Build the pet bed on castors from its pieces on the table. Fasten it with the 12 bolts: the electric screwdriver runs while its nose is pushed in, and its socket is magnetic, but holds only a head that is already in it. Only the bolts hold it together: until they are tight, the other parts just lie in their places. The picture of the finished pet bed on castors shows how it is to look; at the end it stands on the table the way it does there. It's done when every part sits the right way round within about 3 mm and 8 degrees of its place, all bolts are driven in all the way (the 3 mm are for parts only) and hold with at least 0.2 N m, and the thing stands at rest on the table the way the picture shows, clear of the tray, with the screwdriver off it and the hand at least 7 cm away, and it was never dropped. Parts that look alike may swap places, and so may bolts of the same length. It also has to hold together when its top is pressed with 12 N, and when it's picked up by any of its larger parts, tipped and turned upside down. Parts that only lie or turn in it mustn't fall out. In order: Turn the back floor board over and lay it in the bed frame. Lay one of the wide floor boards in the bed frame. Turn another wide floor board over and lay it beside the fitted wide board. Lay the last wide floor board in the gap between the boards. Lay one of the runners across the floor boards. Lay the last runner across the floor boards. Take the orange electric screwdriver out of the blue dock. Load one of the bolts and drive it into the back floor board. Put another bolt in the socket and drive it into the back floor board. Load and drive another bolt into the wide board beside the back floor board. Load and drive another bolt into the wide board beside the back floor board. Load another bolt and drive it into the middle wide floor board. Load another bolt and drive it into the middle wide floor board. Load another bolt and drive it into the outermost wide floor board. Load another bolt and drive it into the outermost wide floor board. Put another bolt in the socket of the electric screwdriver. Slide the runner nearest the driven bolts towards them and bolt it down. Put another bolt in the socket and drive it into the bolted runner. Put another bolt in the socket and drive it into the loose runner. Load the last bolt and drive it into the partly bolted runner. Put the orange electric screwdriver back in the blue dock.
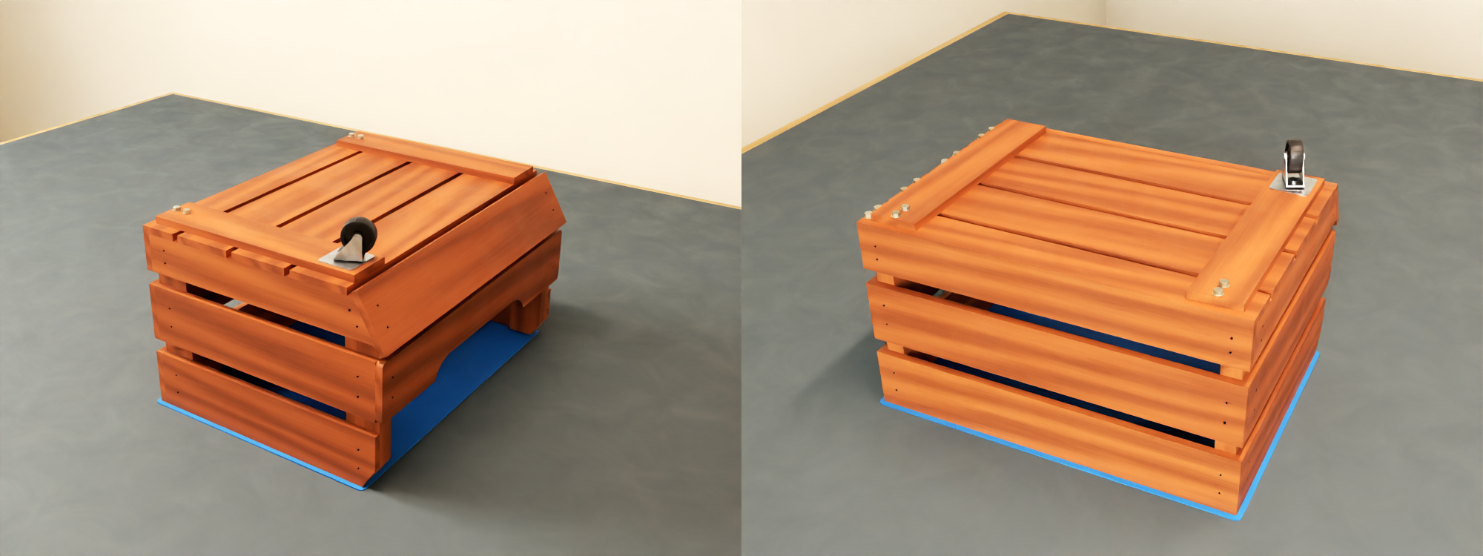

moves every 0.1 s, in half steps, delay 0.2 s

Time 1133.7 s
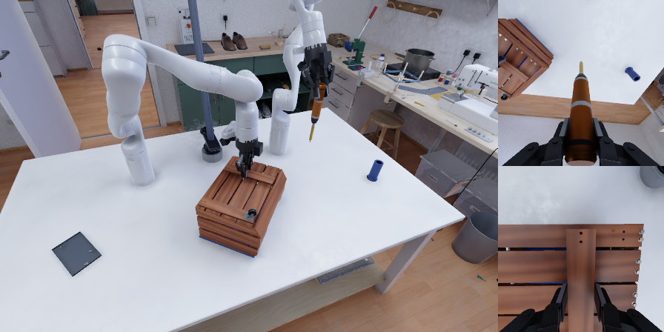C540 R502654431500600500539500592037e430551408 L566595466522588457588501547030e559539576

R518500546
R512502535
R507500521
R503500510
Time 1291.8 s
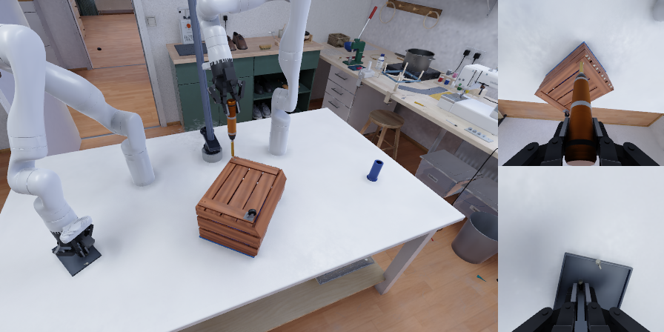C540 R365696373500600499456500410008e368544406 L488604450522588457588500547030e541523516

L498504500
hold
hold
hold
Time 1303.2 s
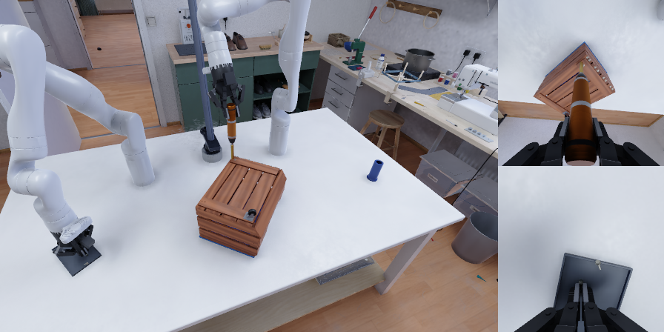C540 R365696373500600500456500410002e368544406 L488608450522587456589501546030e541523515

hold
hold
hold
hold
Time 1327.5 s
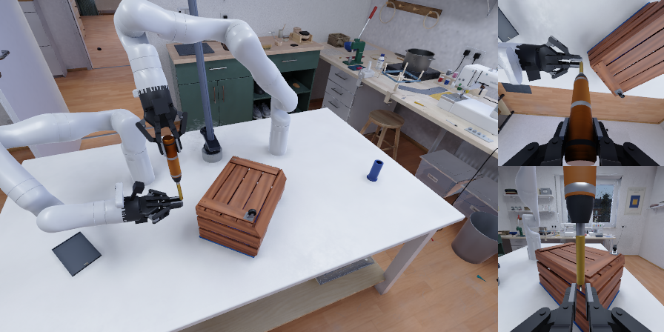C540 R447654392593515533534500406012e317594396 L449602391523588457589500547030e495553466

hold
hold
hold
hold
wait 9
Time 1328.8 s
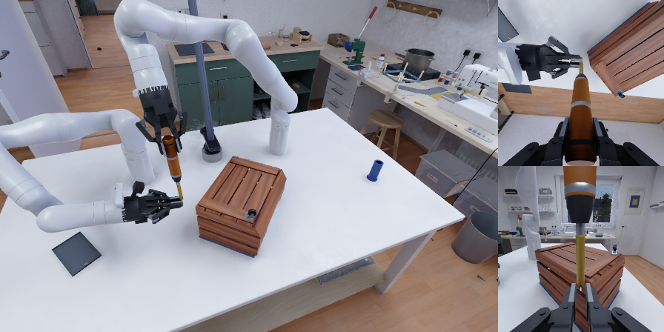C540 R447654392593515533534500406012e317594396 L449602391523588457589500547030e495553466

hold
hold
hold
hold
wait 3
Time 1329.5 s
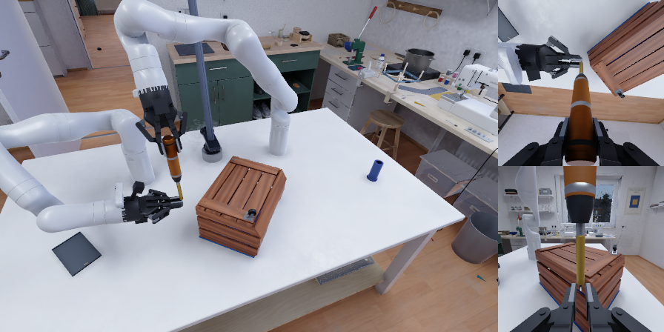C540 R447654392593515533534500406012e317594396 L449602391523588457589500547030e495553466

hold
hold
hold
hold
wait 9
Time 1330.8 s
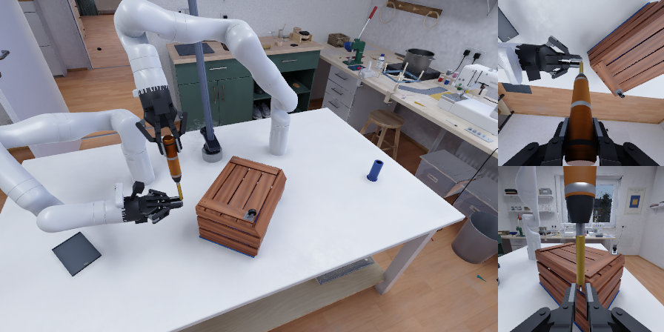C540 R447654392593515533534500406012e317594396 L449602391523588457589500547030e495553466

hold
hold
hold
hold
hold
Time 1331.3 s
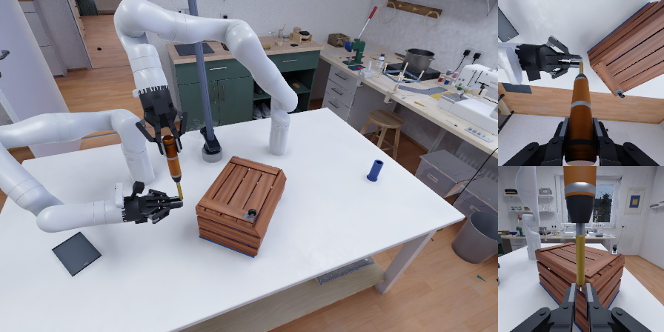C540 R447654392593515533534500406012e317594396 L449602391523588457589500547030e495553466

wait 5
R498498498
R494498497
R481500490500500504500
R464504486503500508500 L502494500
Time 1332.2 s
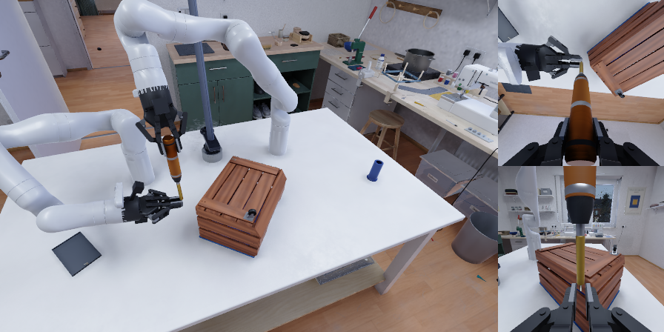C540 R446654391593515534534499406012e317594396 L449602391522587457589500546030e495553466

R445516477505504524500 L514492502
R428530469507506541488 L531490504
R415540464509510555500 L555490505
R408548461508512565500 L573494507
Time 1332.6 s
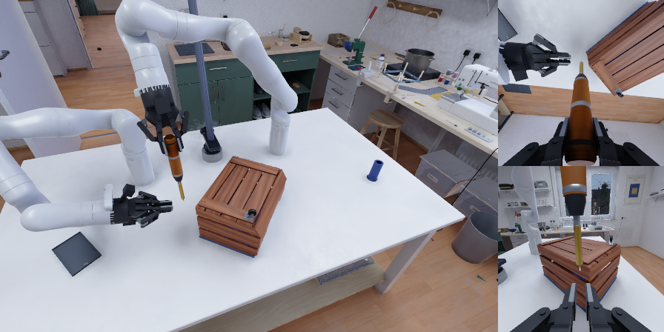C540 R437656388591526532532506405012e317587399 L451602392523587457588500547030e496552466

R408550461509516569500 L570500509
R408552459507520570500 L550508510
R406552457503524570500 L523512509
R404550456498528569500 L512508502
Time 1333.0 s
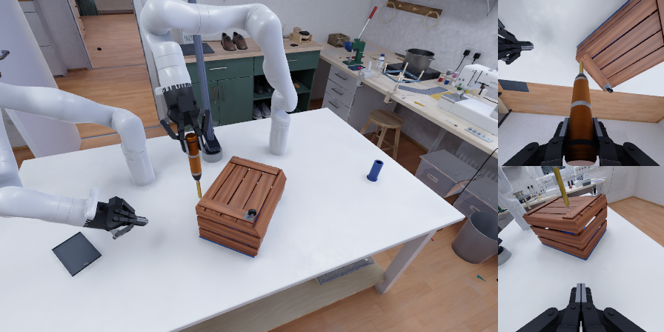C540 R415668379570567525510526404000e336558408 L466602393522587457589500546030e513541471

R408548457496528565500 L502500502
R415546464495528559500
R419542468493528555500
R421542467488526552500
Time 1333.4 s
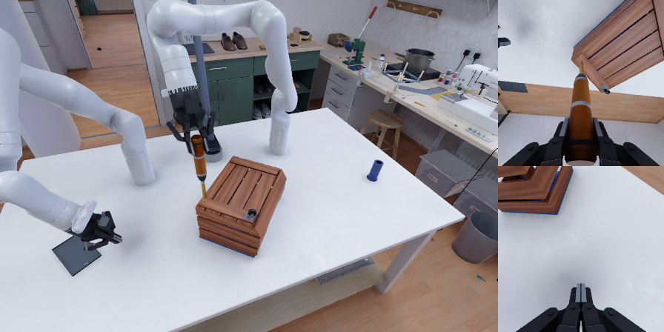C540 R395679370537592513479523405000e355546410 L467603394523588457589500547030e514541471

R427540467488524548500
R440538469489520538500
R457536477489514528500
R476526487494508517500
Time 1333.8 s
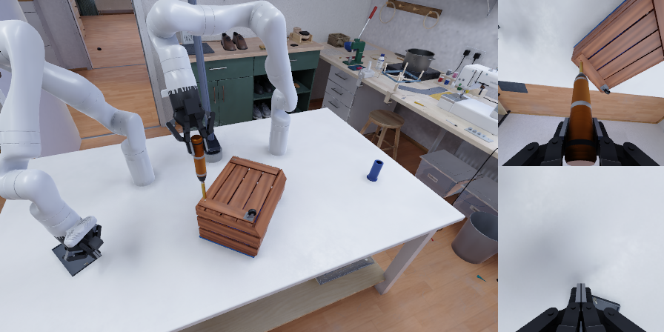C540 R381686364510599504458508409000e367543408 L467603394523588457589500547030e514541471

R491514495
R498506498499500504500
hold
hold
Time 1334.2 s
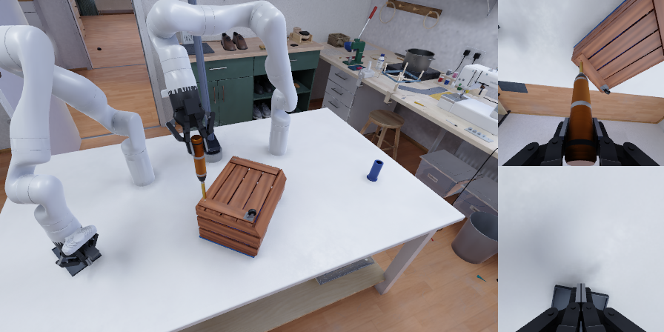C540 R376691361501600500453500412000e374544404 L467603394523588457589500547030e514541471

hold
hold
hold
hold
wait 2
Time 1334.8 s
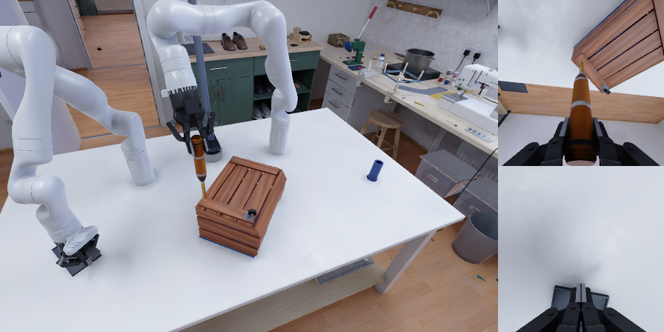C540 R376691361500600500453500411000e375544404 L467603394522588457589500547030e514541471

hold
hold
hold
hold
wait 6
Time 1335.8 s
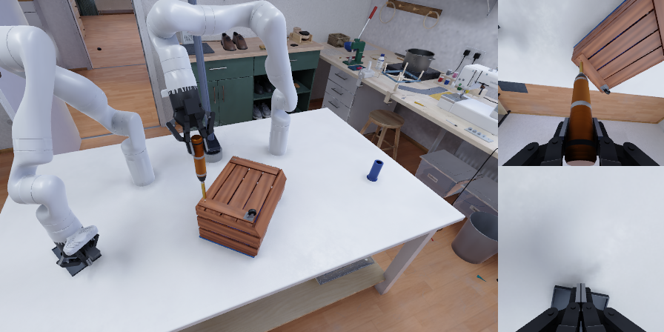C540 R376691361500600500453500411000e375544404 L467603394523588457589500547030e514541471

hold
hold
hold
hold
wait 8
